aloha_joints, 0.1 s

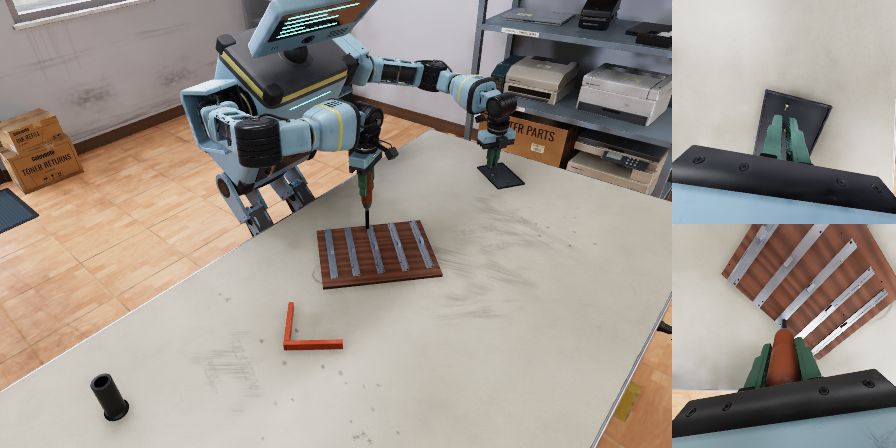R joints 132 24 -99 112 98 -82 72, 430 -59 146, 1 -1 -100, 25 -97 1, 31. L joints 92 60 -65 80 77 -88 -16, 545 466 31, -1 0 -100, 54 84 0, 8. Torso joints 363. Base. Camera 1162 -928 851, -57 58 -59, 74 67 -5
[1.614, 1.049, -1.137, 1.394, 1.336, -1.539, -0.279, 0.07, 2.303, 0.419, -1.733, 1.960, 1.708, -1.434, 1.264, 0.28, 0.363, 0.000, 0.000, 0.000]

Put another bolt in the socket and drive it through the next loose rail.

[1.607, 1.060, -1.138, 1.414, 1.338, -1.535, -0.374, 0.08, 2.294, 0.420, -1.738, 1.958, 1.704, -1.427, 1.261, 0.00, 0.363, 0.000, 0.000, 0.000]
